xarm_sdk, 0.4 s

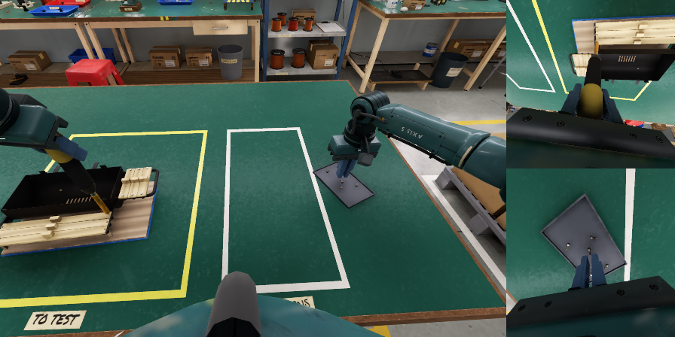R 568 -280 32, 3 1 -100, -6 100 1, 7. L 459 309 230, 42 -9 -90, 18 98 -1, 35. Base. Camera 111 -4 522, 70 -4 -71, -6 -100 0
right.set_servo_cartesian([568.0, -279.9, 31.5, 179.6, 1.8, -176.5])
right.set_gripper_position(51)
left.set_servo_cartesian([459.0, 309.4, 230.2, -179.4, 25.7, 169.6])
left.set_gripper_position(269)
base.move(0.0, 0.0, 0.0)

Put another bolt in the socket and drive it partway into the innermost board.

right.set_servo_cartesian([567.9, -280.0, 31.6, 179.5, 1.8, -176.5])
right.set_gripper_position(64)
left.set_servo_cartesian([457.7, 309.0, 228.4, -179.7, 25.2, 170.0])
left.set_gripper_position(1)
base.move(0.0, 0.2, 0.0)
